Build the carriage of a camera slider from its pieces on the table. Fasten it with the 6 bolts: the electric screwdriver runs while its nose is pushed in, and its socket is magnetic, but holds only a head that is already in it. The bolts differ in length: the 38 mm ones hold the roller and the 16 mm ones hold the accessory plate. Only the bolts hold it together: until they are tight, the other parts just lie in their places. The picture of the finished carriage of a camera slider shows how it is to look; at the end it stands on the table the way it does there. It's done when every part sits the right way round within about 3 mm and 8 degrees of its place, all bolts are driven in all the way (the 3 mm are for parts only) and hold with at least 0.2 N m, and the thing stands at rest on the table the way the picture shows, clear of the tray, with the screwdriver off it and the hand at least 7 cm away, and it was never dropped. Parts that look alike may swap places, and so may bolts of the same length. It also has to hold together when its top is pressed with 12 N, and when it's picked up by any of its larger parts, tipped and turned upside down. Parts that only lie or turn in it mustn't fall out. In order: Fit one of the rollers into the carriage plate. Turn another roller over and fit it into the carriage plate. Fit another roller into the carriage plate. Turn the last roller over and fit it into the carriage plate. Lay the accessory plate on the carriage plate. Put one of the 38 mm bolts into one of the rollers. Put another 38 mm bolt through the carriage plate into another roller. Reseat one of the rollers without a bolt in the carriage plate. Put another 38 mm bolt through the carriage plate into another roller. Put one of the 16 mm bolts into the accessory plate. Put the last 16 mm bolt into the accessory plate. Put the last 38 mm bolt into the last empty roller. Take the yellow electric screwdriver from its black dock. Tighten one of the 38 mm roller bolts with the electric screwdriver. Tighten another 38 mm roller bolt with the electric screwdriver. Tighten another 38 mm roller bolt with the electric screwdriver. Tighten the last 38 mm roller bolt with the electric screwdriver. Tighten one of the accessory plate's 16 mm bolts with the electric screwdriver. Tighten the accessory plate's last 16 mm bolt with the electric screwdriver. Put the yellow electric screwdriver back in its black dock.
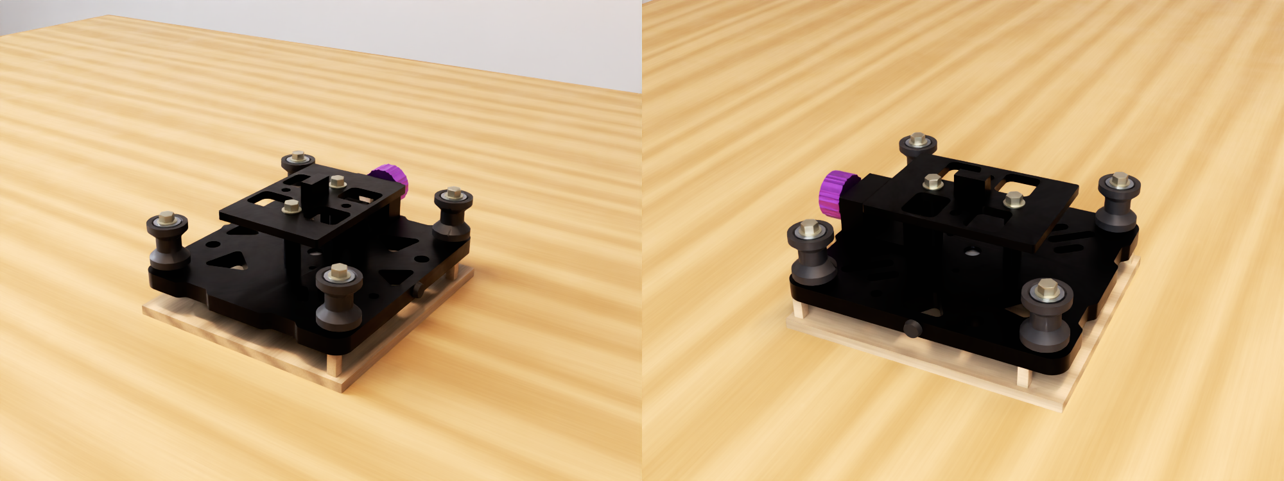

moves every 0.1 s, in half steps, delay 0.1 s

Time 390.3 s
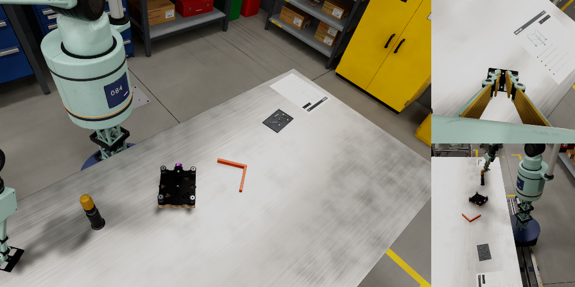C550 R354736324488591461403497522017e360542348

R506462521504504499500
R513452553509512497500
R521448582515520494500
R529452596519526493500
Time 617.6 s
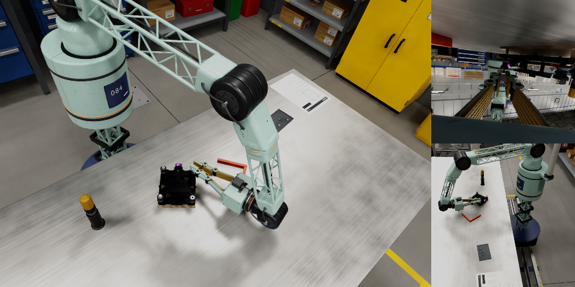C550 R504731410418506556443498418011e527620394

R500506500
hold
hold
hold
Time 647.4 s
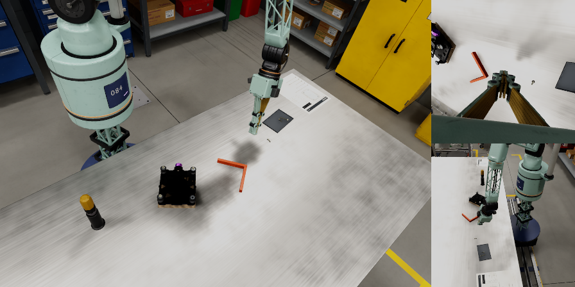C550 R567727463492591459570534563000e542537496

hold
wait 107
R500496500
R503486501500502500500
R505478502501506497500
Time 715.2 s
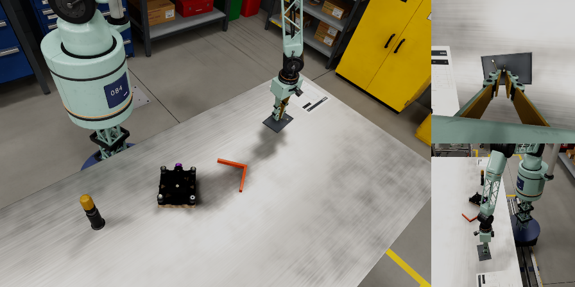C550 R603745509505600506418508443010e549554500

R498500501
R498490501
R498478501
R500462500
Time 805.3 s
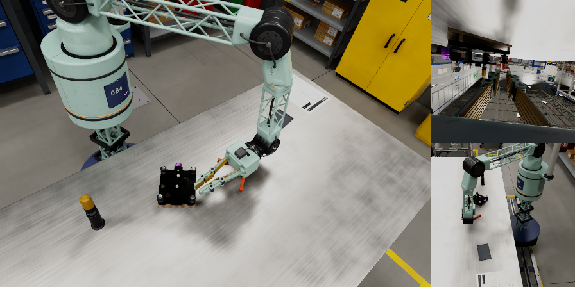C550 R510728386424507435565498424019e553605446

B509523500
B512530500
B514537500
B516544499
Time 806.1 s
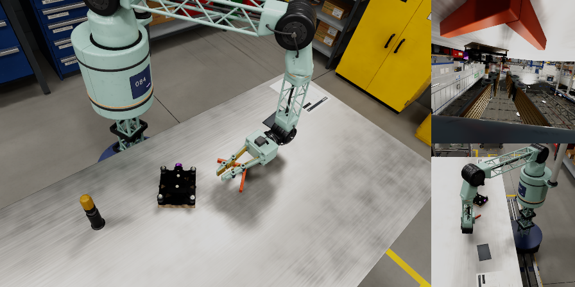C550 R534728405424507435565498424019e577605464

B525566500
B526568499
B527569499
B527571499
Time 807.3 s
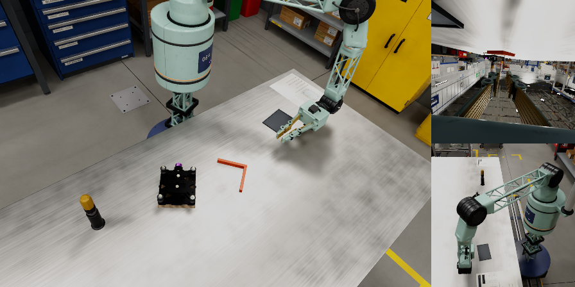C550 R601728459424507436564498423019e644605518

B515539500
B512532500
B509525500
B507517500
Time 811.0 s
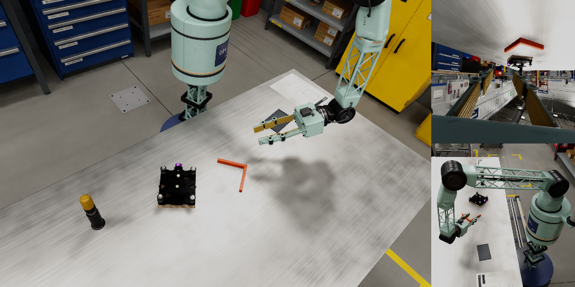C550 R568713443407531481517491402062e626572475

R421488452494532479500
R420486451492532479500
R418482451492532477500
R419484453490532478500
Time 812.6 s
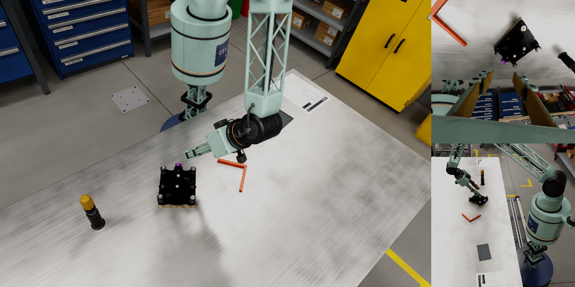C550 R500701407451580534425480437062e529532438

R409480448481530483500
R409478444480528486500
R406478441480528486500
R405478443480528486500
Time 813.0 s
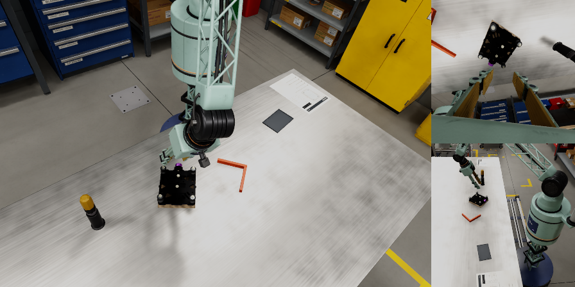C550 R481698396468589533411484458062e506527438

R403480446481526488500
R404482441481524490500
R405484439481522490500
R405486439479522490500
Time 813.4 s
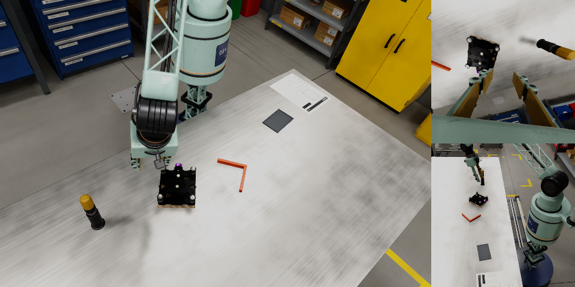C550 R461694385482595527403488478062e486526441

R406490441480520492500
R408486442481518494500
R408484442481518494500
R405482445481516494500
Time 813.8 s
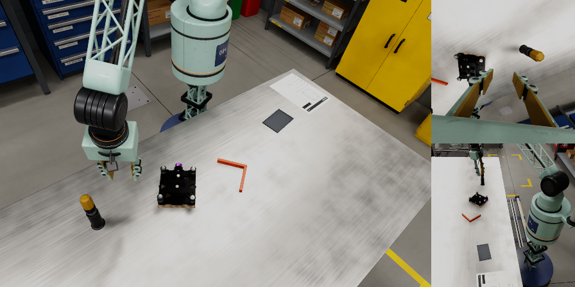C550 R442691373492598518400493494062e470528443

R404488448482516496500
R412498447482514498500
R425508451485510499500
R454520468
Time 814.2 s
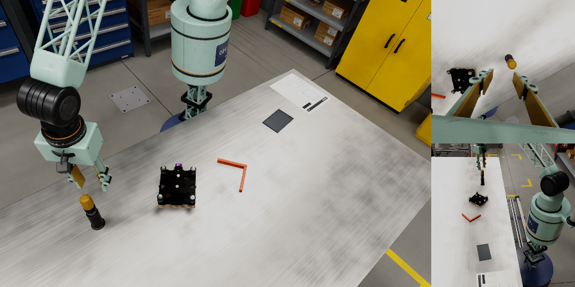C550 R423688362497600507400497507062e456533444

R483528487494502502500
R501522497
hold
hold
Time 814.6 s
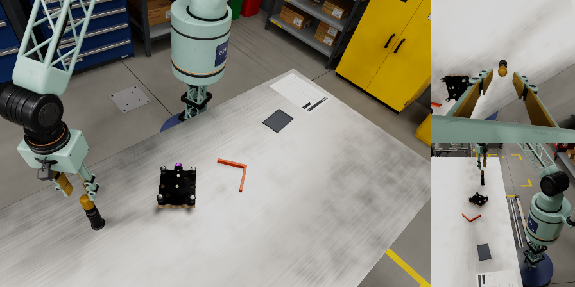C550 R417693358498600504400498510062e452538443

hold
hold
hold
hold
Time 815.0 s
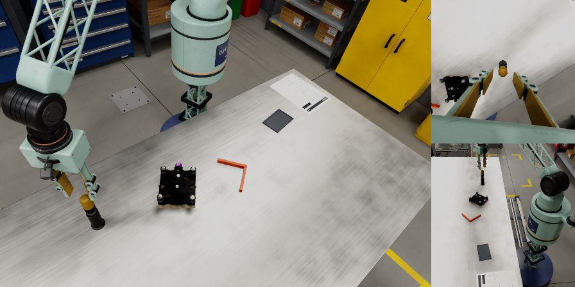C550 R417693358497600503400497509062e452537444

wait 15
R501504502500494500500
R501510502500486500494
R501514502500478500500
R501516502500476500488
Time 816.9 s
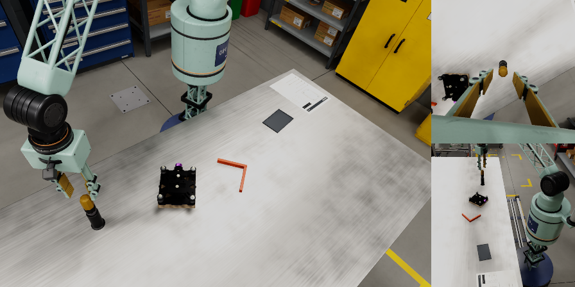C550 R417694358497600503400497503059e452537443

R501514502500476500500
R500514500500478500500
R499528498500484500500
R499552498
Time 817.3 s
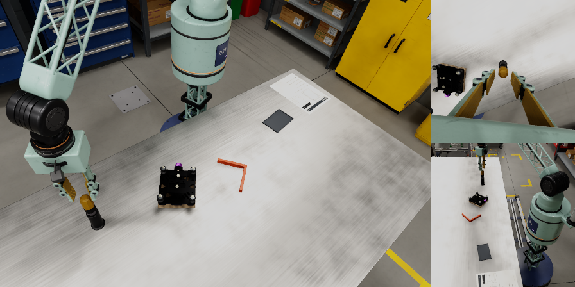C550 R417697358497600503401497486050e452539443

R500568500498498501500
R500566500498500501500
R501556502
R500544500
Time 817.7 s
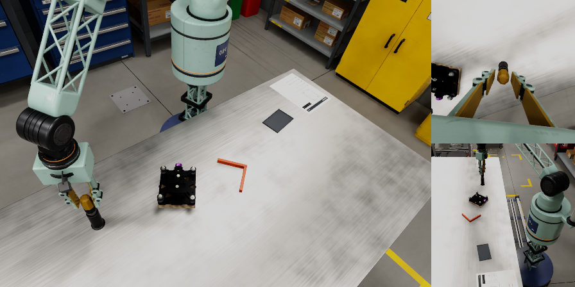C550 R417710358497600503401497484050e451547439

R501528502
R501510502
hold
R500498500500500500460
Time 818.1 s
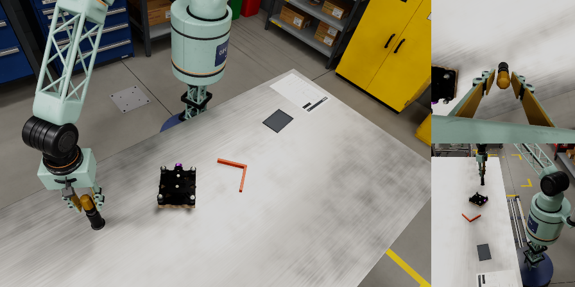C550 R417715359497600502401497484050e450551438

R500500500500500500460
R500500500500500500460
R500500500500500500462
hold
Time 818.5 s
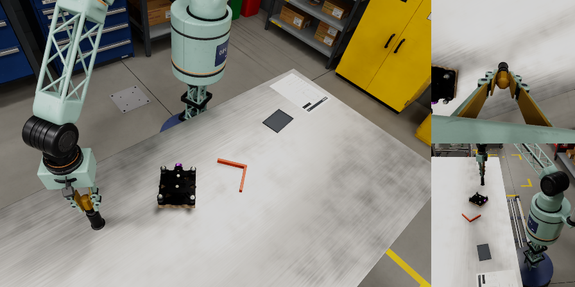C550 R417715359497600502401497484033e450551438

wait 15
R500498500
R500490500
R500476500
R500456500
R500438500
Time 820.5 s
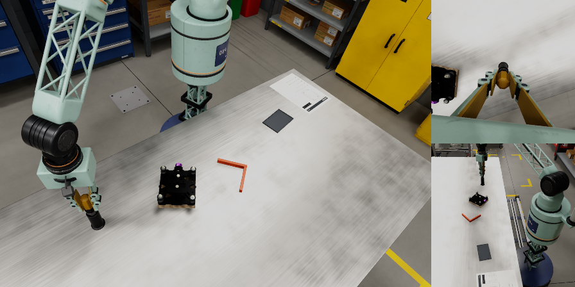C550 R417713358497600502401497484033e450549438

R498428501
R496420501
R498422501
R500430500
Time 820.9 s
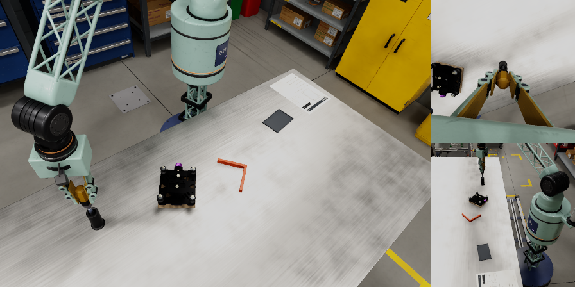C550 R416699359496600502401497484033e452540442

R500460500
R500486500
hold
hold
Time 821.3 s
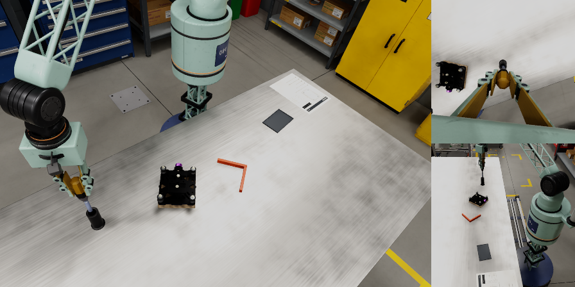C550 R416690359497600502401497484033e452535445

hold
hold
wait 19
R500488500
R504478500
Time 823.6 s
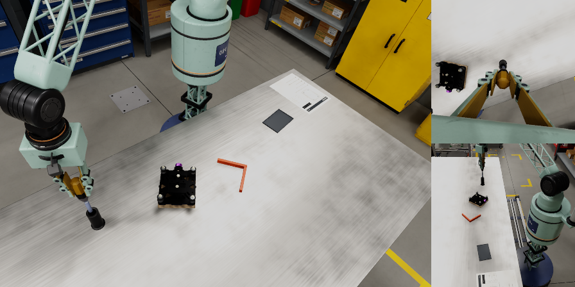C550 R416690359497600502401497484033e452535444

R526474507500502500500
R556478518500504500500
R580486526503508501500
R589492529503510501500
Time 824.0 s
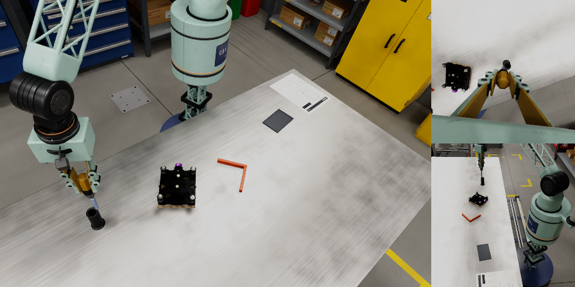C550 R424686361497600502401497487033e456530446

R593500528502514499500
R592502530503516497500
R593500532501518497500
R593500532501518497500
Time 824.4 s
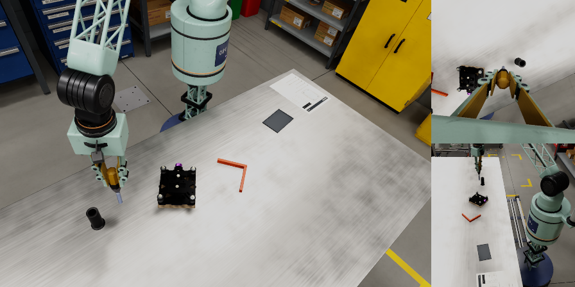C550 R443686367496600502400496497033e467521448

R593500532501516497500
R593500532501512497500
R585510528503508497500
R575520524503506497500
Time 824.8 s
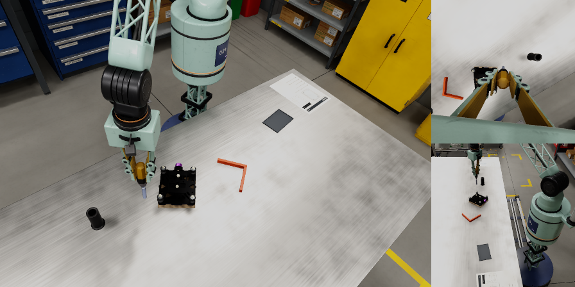C550 R462687373496600501400496508033e478515449

R546528515
R517530506
R500518500
R497506499
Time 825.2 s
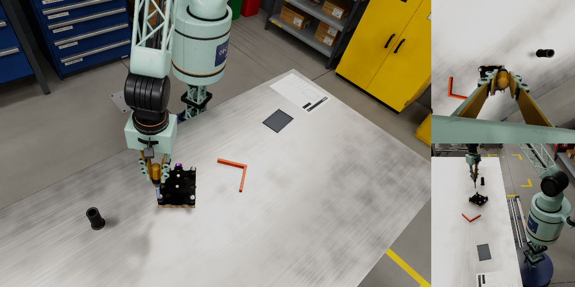C550 R471693376497600503401497509033e484516448

R500498500500500500500
hold
hold
hold
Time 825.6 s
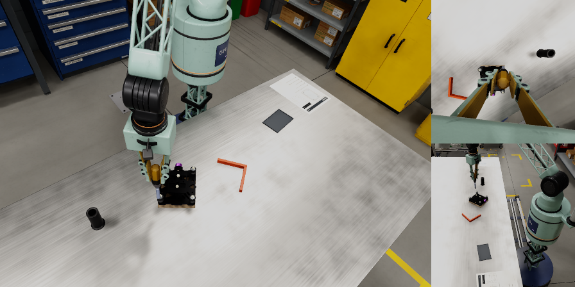C550 R471693376497600503401497510033e484517447

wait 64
R500498506
R502494518
R503498526
R503510525
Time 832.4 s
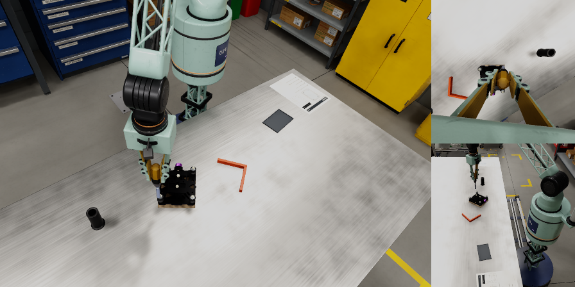C550 R471693377497600503400497509033e484516448

R502518516
R501512508
hold
hold
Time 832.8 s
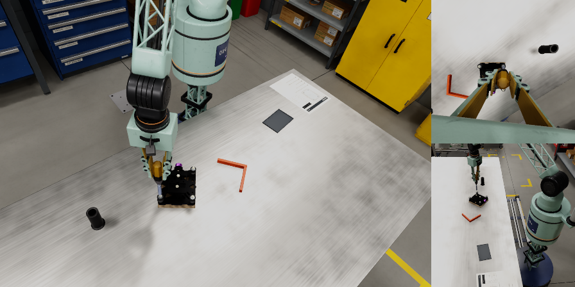C550 R471696381497600503400497509033e484516448

hold
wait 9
R500500500
R500502500
R500504500
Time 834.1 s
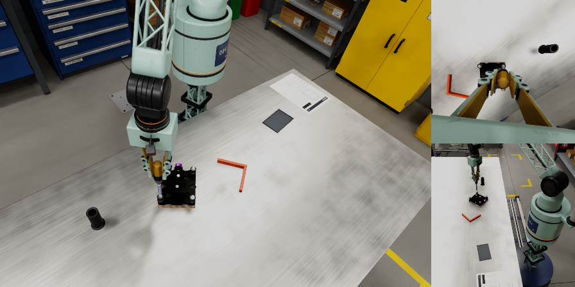C550 R471696381497600503400497509033e484516448

R500504500
R500504500
R500504500
hold
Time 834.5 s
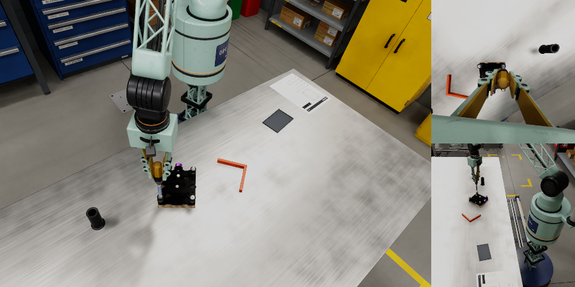C550 R471697381497600503400497509033e484517447

R500502500
R500504500
R500504500
R500502500
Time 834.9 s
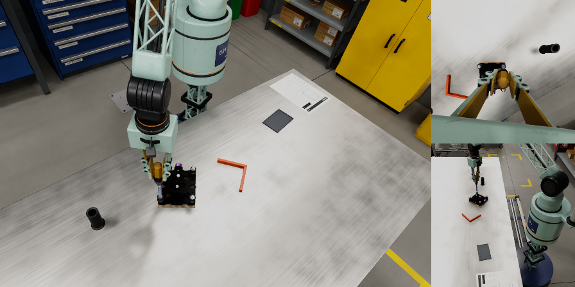C550 R471698381497600503400497509033e483517447

R500502500
R500504500
R500504500
R500504500
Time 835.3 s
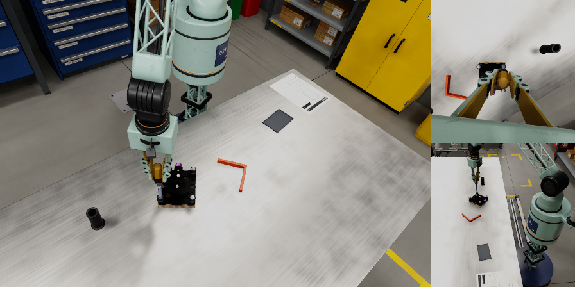C550 R471699381497600503400497509033e483518446

hold
R500506500
hold
R500506500
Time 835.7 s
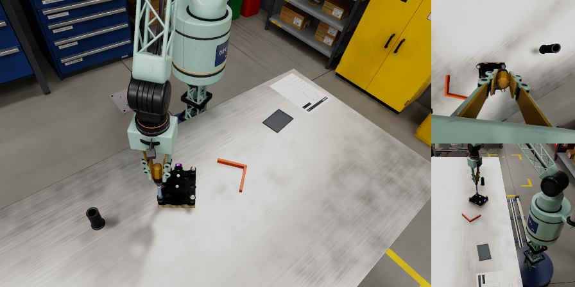C550 R471699381497600503401497509033e483518446

R502506499
hold
R500506500
R498508501
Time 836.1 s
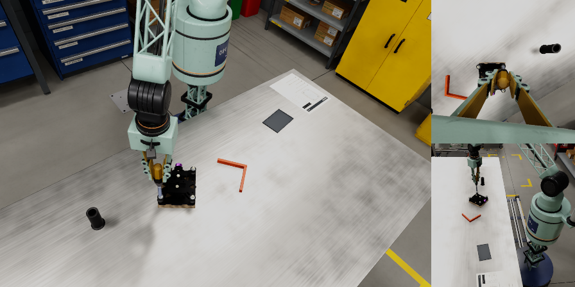C550 R471699381497600503400497509033e483518446

hold
hold
hold
R501508504
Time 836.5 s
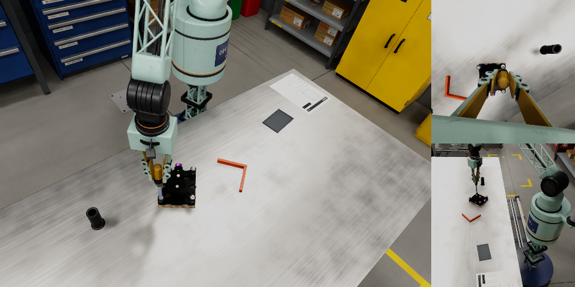C550 R471699381498600502400497510032e483518446

hold
R502504499
hold
hold
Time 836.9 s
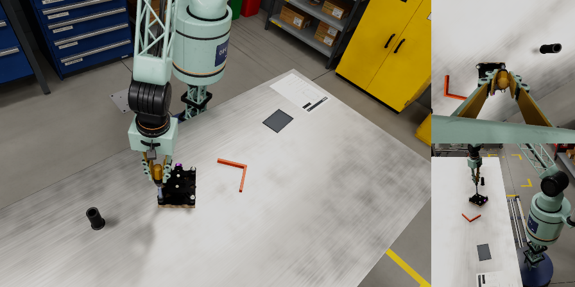C550 R471700381497600503401497509032e483519446

R500504500
R500506500
hold
hold
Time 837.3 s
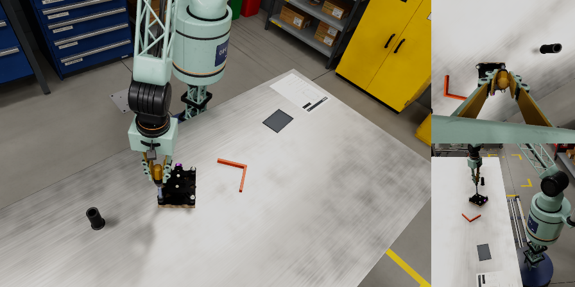C550 R471700381497600503400497509032e483519445

hold
hold
hold
hold
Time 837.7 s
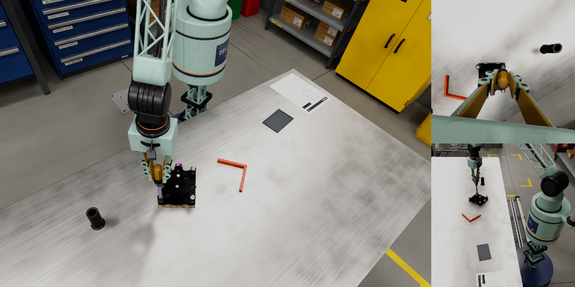C550 R471701381497600503400497509032e483519445

R502506499
hold
R500504500
R500504500
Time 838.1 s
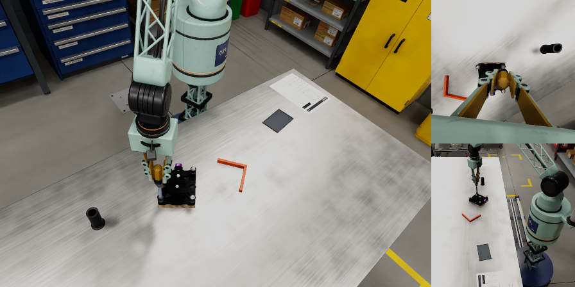C550 R471701381497600503400497509032e483519445

hold
R500506500
hold
R500506500
